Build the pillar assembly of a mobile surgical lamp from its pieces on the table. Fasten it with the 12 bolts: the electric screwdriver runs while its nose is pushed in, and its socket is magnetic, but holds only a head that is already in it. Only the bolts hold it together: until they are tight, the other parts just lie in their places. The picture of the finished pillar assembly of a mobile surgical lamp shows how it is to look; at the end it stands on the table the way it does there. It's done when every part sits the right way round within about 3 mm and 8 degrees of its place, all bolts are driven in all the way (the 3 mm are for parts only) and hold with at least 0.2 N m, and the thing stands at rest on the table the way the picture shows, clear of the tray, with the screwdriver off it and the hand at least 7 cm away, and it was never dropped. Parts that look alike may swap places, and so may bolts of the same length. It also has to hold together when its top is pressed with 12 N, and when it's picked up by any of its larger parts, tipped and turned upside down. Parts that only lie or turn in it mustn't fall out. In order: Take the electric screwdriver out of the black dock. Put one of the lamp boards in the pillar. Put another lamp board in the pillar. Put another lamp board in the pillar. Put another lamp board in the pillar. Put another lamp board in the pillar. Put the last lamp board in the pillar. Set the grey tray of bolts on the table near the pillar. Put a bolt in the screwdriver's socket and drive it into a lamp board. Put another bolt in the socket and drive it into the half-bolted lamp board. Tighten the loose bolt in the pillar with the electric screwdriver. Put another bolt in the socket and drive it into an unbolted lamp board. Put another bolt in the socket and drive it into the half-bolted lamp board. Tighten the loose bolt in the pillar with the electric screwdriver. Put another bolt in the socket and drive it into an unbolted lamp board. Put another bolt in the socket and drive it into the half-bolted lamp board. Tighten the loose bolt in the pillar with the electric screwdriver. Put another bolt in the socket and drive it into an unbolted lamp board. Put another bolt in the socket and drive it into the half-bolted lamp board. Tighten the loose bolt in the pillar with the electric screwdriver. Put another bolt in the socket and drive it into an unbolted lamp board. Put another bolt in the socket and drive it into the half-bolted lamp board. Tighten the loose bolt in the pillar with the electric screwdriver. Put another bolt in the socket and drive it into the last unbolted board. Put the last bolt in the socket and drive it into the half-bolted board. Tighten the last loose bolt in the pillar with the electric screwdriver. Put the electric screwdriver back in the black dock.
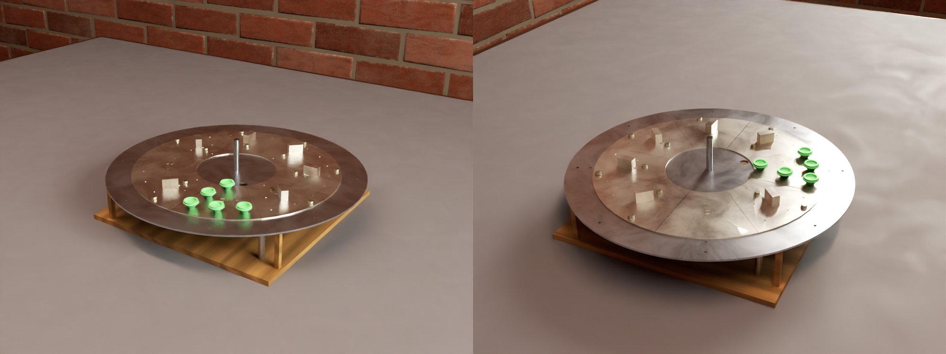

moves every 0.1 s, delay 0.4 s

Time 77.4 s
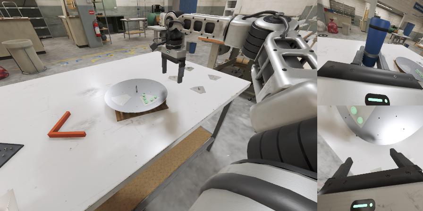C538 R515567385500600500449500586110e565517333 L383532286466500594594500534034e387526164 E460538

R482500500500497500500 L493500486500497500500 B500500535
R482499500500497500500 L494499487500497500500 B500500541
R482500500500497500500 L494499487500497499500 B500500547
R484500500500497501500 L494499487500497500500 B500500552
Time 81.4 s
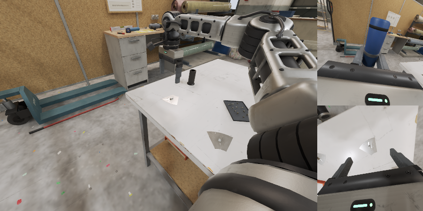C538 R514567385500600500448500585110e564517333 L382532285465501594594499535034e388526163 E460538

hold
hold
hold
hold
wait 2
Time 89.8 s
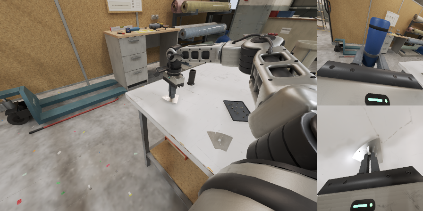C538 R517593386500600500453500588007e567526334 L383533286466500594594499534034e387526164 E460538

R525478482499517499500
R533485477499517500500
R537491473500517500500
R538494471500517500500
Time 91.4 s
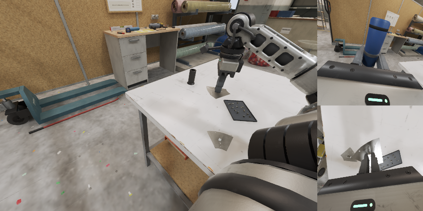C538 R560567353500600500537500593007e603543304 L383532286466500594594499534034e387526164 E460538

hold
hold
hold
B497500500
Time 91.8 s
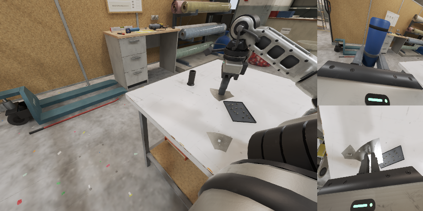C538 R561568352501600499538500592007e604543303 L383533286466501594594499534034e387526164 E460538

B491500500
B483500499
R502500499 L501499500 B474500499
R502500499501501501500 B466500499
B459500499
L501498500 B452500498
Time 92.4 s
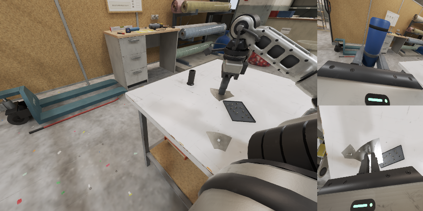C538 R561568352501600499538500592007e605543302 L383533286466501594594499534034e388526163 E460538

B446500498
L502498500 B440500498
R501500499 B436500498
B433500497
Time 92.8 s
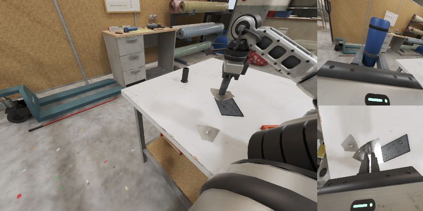C538 R561568352500600500539500592007e606544300 L383533286466501594594499534034e389526162 E460538

B430500497
R501499500 L500500500 B428501498
B428501498
B428500497
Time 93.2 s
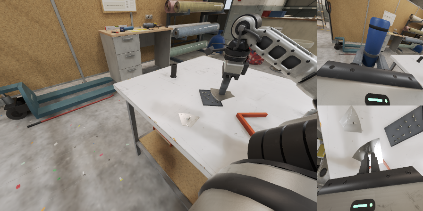C538 R561568352500600500539500592007e607544300 L383533286466500594594499534034e389526162 E460538

B429500497
L501499501 B431500498
L500499500 B435500498
B439500498
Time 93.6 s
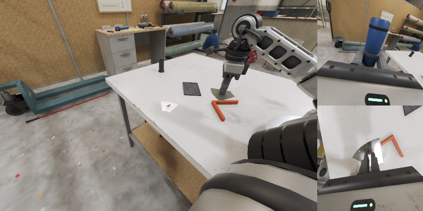C538 R562568352500600500539500592007e607544300 L383533286466500594594499534034e390526162 E460538

B444500498
L500500500 B450500498
B456500498
R499501501 L499500500 B463500499
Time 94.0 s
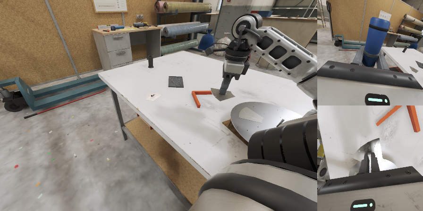C538 R562568352500600500539500592007e606544300 L383533287466500594594499534034e389526162 E460538

B471500499
R498500501499500499500 L499500500 B479500499
L499500500 B487500499
L499500499
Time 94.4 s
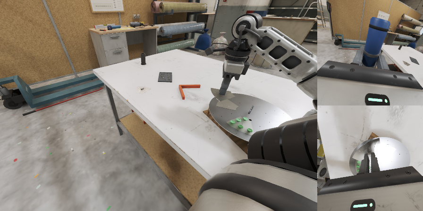C538 R561568352500600500539500592007e605544301 L383533286466500594594499534034e388526163 E460538

hold
hold
R500500500
hold
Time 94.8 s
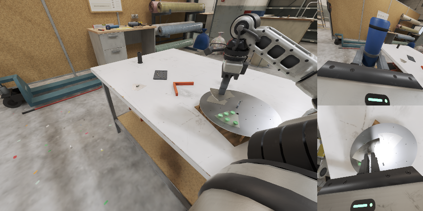C538 R561568352500600500539500592007e604543303 L383533286466500594594499534034e387526164 E460538

hold
hold
hold
hold
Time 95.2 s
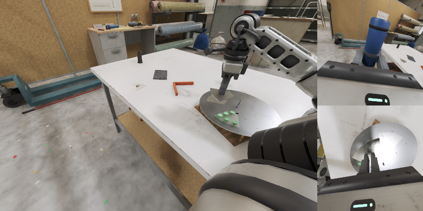C538 R561568352500600499539500592007e604543303 L383533286466501594594499534034e387526164 E460538

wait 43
R500503500
R499506500
R498512501e503497496
R498517502
R498520503e504495494
R498522503501500501500
R498522502
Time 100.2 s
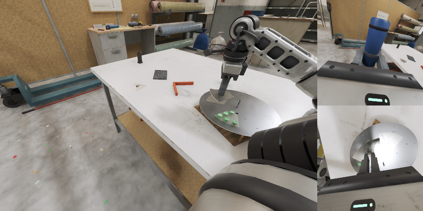C538 R561569352500600500539500592007e604543303 L383533286466501594594499534034e387526164 E460538

R499520501
R499515500
R500512500
R501509500
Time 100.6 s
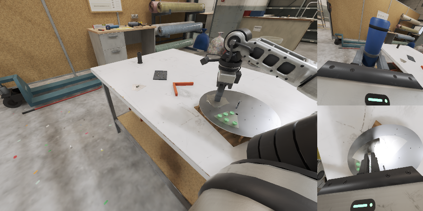C538 R560580353500600500539500592007e606543300 L383534286466500594594499534034e387527164 E460538

R501506500
R500504500
hold
R500501500
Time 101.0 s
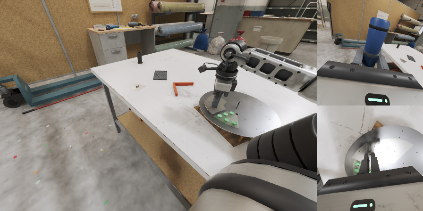C538 R559586354500600500539500592007e606543300 L383534286466501594594499534034e387527164 E460538

hold
hold
hold
hold
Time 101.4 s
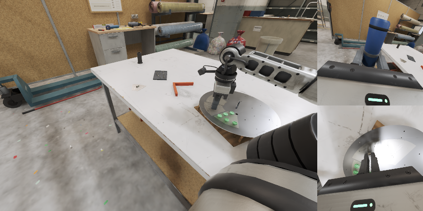C538 R559587354500600500539500592007e606542299 L383534286466501594594499534034e387527164 E460538

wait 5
R501500500
R502500500
R503500500
R503500500
R503500500
R503500500
hold
R502500500
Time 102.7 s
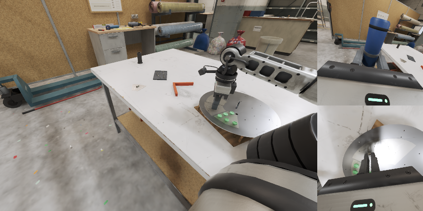C538 R560587354500600500539500592007e606543299 L383534286466501594594499534034e387527164 E460538

hold
R502500499
hold
R500500500
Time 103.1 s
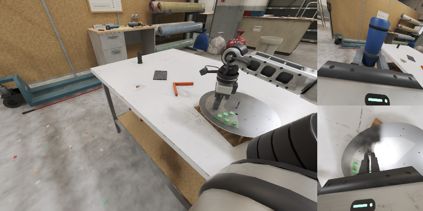C538 R561587354500600500539500592007e607543298 L383534286466501594594499534034e387527164 E460538

hold
hold
hold
hold
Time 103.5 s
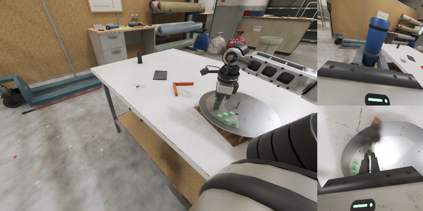C538 R562587354500600500539500592007e607543298 L383534286466501594594499534034e387527164 E460538

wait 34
R500500500500500500514
R500500500500500500511
hold
hold
hold
hold
hold
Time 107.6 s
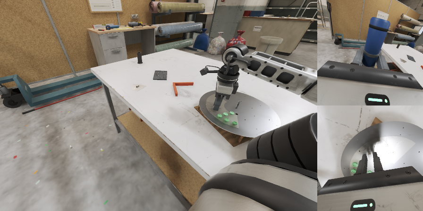C538 R562587354500600500539500592018e607543298 L383534286466501594594499534034e387527164 E460538

R500499500
R500496500500501500500
R500492500500503500500
R501486500500508500500
R501481500500515500500
R505479501500523500500
R511479502500530500500
R518482503500536500500e502494497
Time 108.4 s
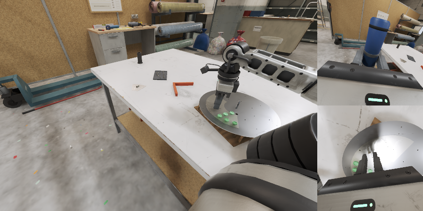C538 R562584354500600500544500590018e607543299 L383534286466501594594499534034e387527164 E460538

R524487505499539500500e505488493
R529491506499539500500e506485491
R531492506500539500500e506484489
R533493507500540499500e505483489 Le500502500
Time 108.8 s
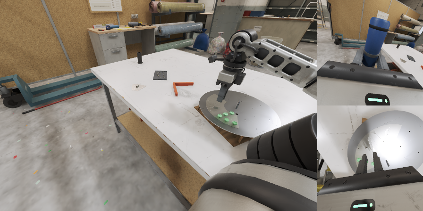C538 R566575355500600500577500564018e607541298 L383534286466501594594499534034e387527164 E460538

R534495508500540499500
R534496507500539500500
R534494507501539500500e502489493
R532494506500537500500
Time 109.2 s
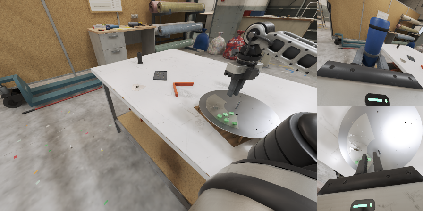C538 R579572357500600500599500511018e609535294 L383535286466500594594499534034e387527164 E460538

R527495506500533499500
R521497504500526500500
R515498503500517500500
R509499501500510500500
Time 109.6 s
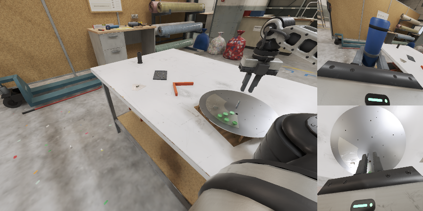C538 R593569360500600500589500455018e610530292 L383534286466501594594499534034e387527164 E460538

hold
R501500500
hold
hold
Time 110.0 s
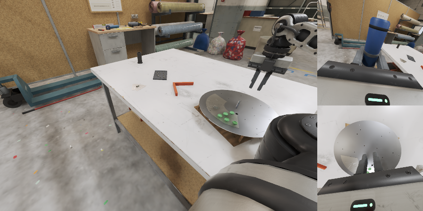C538 R600568361499600499573500432018e610529292 L383534286466501594594499534034e387527164 E460538

hold
B494500500
B484500500
B471500501
B460500501
R500500500 L501499498 B451500501
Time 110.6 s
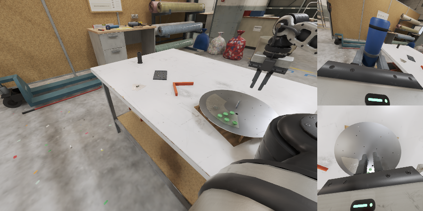C538 R600568361500600500572500431018e610529291 L383534286466501594594499534034e388527163 E460538

B444500501
L500499499 B438500501
B434500501
B433500501
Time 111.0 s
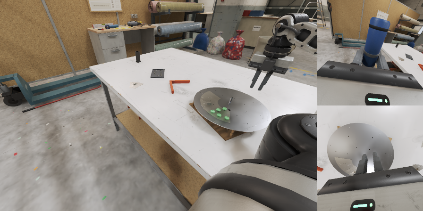C538 R600568361500600499573500431018e612529290 L383534286466501594594499534034e389527161 E460538

B434500501
R499500500 B436500501
B441500501
B448500501
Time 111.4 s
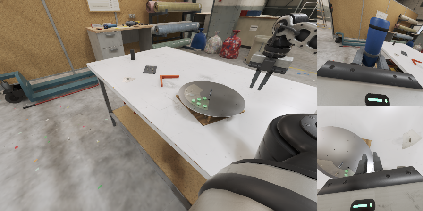C538 R600568362500600500573500431018e612529289 L383534286466501594594499534034e390527161 E460538

R500500501 B457500501
B467500501
R500500500 L500500501 B479500500
R501500500 L500500502 B491500500
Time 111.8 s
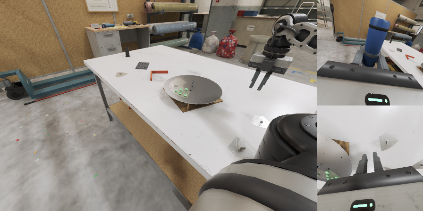C538 R599568362499600500573500431018e611529290 L382534286466500594594499534034e389527162 E460538

hold
hold
hold
R500500499
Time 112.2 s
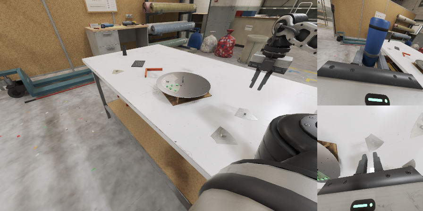C538 R600568362499600500573500431018e609529292 L383534286466500594594499534034e387527164 E460538

hold
hold
hold
hold
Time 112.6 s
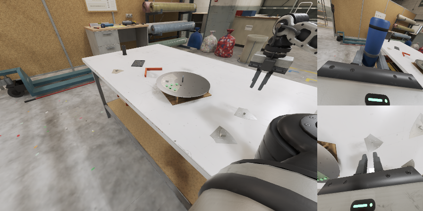C538 R600568361500600500573500431018e610529292 L383534286466501594594499534034e387527164 E460538

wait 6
R500502500
R501506499
R501513498
R501521497
R501529495
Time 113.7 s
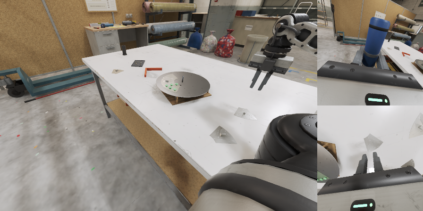C538 R600568361500600500573500431018e610529292 L383534286466501594594499534034e387527164 E460538

R501536494
R501538494
R501537496e502505496
R501532498
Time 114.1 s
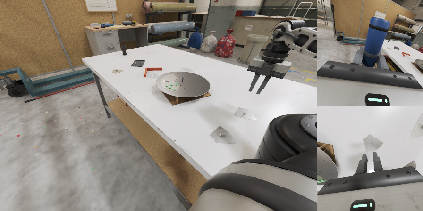C538 R600575360500600499573500431018e611529289 L383534286466501594594499534034e387527164 E460538

R500526500
R501520500
R501514501
R500509501
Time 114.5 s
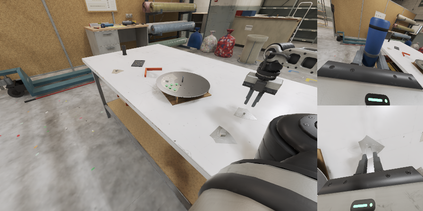C538 R601591358500600499572500431018e611531287 L383534286466500594594499534034e387527164 E460538

R500505501
hold
hold
R500500500500500499482
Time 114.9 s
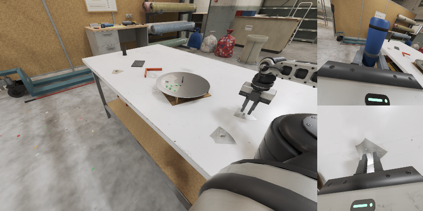C538 R601599358499600499573500431018e611532289 L383535286466501594594499534034e387527164 E460538

hold
R500500499500500500500
hold
hold
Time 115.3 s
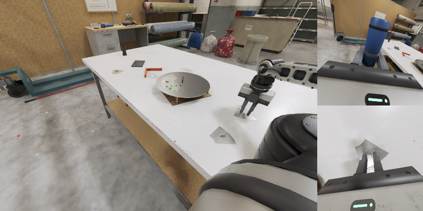C538 R601600359500600500573500431017e611532289 L383535286466501594594499534034e387527164 E460538

hold
hold
hold
hold
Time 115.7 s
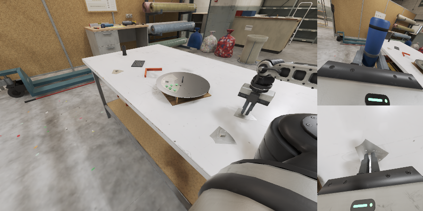C538 R601600359500600500573500431007e611532289 L383535286466501594594499534034e387527164 E460538

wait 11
R500497500
R500493500
R501485499500499500500
R501477500
R501468500500497500500e501500498
R500462501500496500500
R494463504500496500500
R486468506500495500500
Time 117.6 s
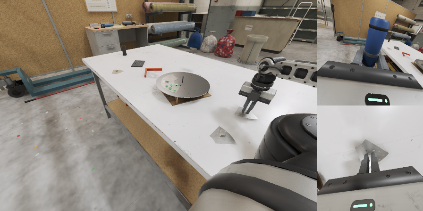C538 R601596358500600500573500432007e611531288 L383535286466501594594499534034e387527164 E460538

R476476510500495500500
R468484514500495500500e491504523
R461491518499495500500
R458494520500495500500
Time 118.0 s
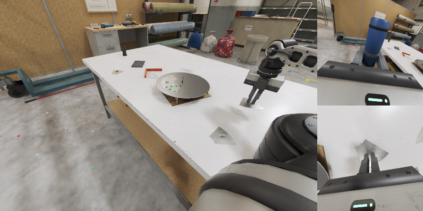C538 R599581360500600500577500436007e611531289 L383535286466501594594499534034e387528164 E460538

R457496520500495500500
R458496520500495500500
R459496520500495500500
R459496520501495500500
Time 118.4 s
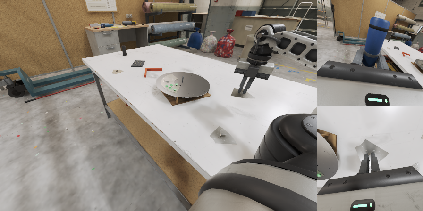C538 R585574366500600499581500442007e606531300 L383534286466501594594499534034e387527164 E460538

R458495520500495500500
R457495520500495501500
R457495520500495501500
R458495519501495500500
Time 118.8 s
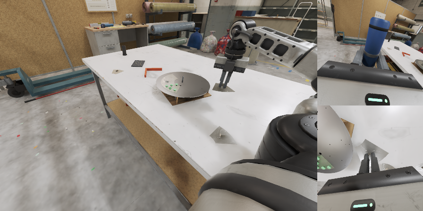C538 R567572375500600499585499448007e597533313 L383534286466501594594499534034e387527164 E460538

R462496518501495500500
R467497515500496500500
R476498511500497500500
R484499508
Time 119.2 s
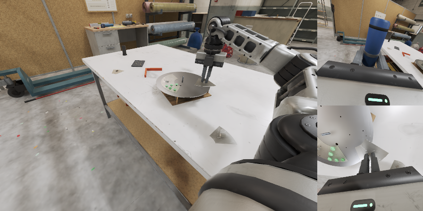C538 R549570383500600499589500455007e583536326 L383534286466501594594499534034e387527164 E460538

R493499504
hold
hold
R500500500
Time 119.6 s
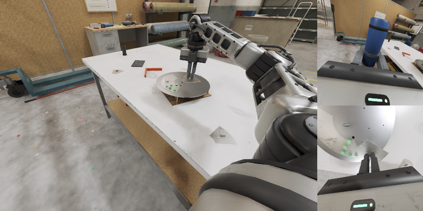C538 R537569389500600499591500460007e573536332 L383535286466501594594499534034e387527164 E460538

hold
hold
hold
hold
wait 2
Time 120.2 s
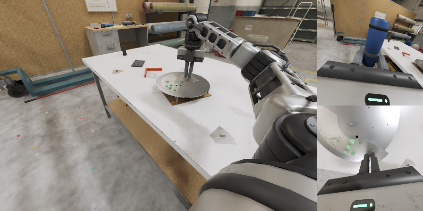C538 R535569390500600500591500460007e573536332 L383534286466501594594499534034e387527164 E460538

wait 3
R500501500
R500504500
R500509500
R501515501500499499500
R501519501
R500522500
R499523499
R499521500
